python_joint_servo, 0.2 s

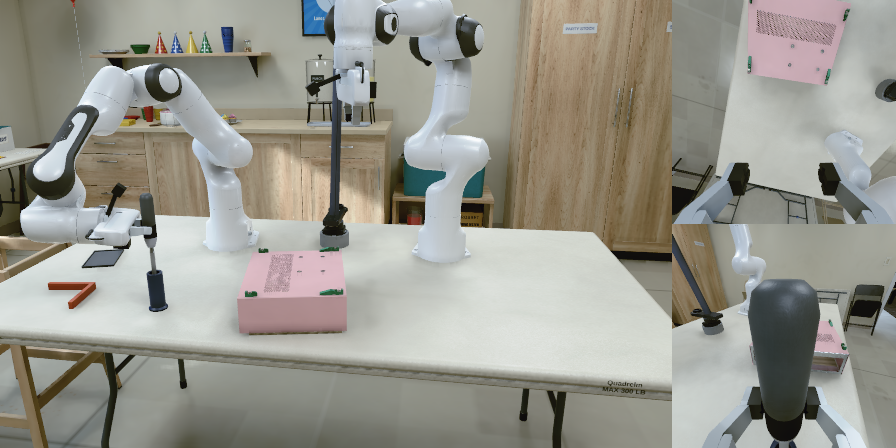R joints -36 36 16 105 48 106 -145, 559 -367 219, -33 94 -9, 94 33 0, 32. L joints 14 -16 12 114 4 81 -45, 478 132 482, 0 -2 -100, -94 -34 0, 60. Camera 1748 316 617, -94 -17 -29, -17 99 -1
right.servo_j([-0.626, 0.621, 0.277, 1.835, 0.836, 1.854, -2.523])
right.gripper.move(0.032)
left.servo_j([0.253, -0.281, 0.205, 1.987, 0.078, 1.415, -0.782])
left.gripper.move(0.060)

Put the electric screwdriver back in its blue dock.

right.servo_j([-0.618, 0.669, 0.271, 1.823, 0.820, 1.825, -2.546])
right.gripper.move(0.001)
left.servo_j([0.253, -0.282, 0.206, 1.988, 0.078, 1.413, -0.783])
